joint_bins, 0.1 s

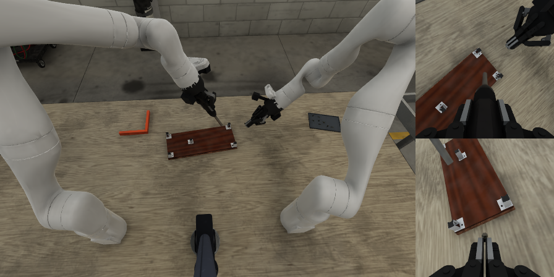R joints -20 44 -11 107 -40 54 114, 455 -223 89, -12 66 -74, 93 -19 -32, 2. L joints 7 24 -39 99 -1 43 -7, 426 -29 250, 7 -41 -91, -55 -78 30, 28. Camera -90 -4 813, 55 -3 -84, -5 -100 0

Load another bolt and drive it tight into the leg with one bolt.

127 131 120 130 126 124 147 0 128 128 128 128 128 128 128 0
